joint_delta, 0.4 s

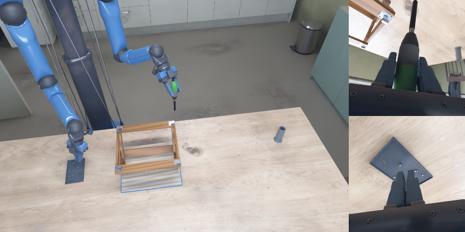R joints -9 5 78 -13 -82 61, 468 -203 847, 5 -21 -98, 78 62 -9, 7. L joints 23 -3 125 8 -83 -10, 507 361 1101, 64 11 -76, -19 98 -1, 38. Torso joints 832. Base. Camera 1428 -93 2051, -60 29 -74, 46 89 -3

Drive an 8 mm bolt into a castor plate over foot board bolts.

R552510398478601715502 L500500501500499500491 B500500500
